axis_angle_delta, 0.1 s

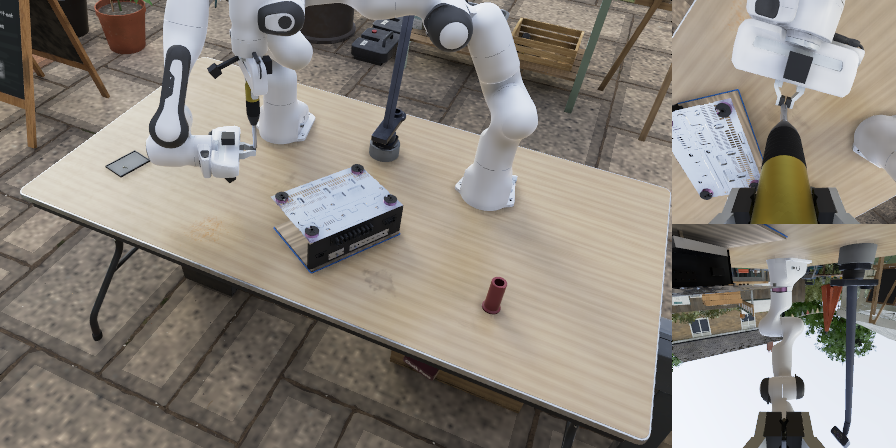R 403 -263 177, -50 87 0, -87 -50 0, 3. L 397 -255 374, 0 0 -100, -71 -71 0, 37. Camera 1611 505 1215, -68 -28 -68, -42 91 5

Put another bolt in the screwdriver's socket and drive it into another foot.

right position: 0.0 0.0 0.1; rotation: 0.73 0.54 0.42 0.2; gripper: 0.5
left position: 0.0 0.1 0.1; rotation: -0.32 0.88 -0.35 0.2; gripper: 0.0
